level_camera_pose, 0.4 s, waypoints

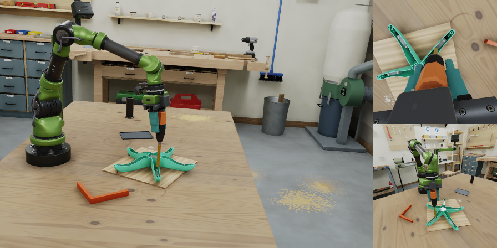R -68 428 1297, 15 99 -9, -48 -1 -88, 36. Camera 626, 2 30 95, 100 -7 0
R483607574515599491452499412036

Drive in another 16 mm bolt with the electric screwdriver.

R482609575515599491452499412026
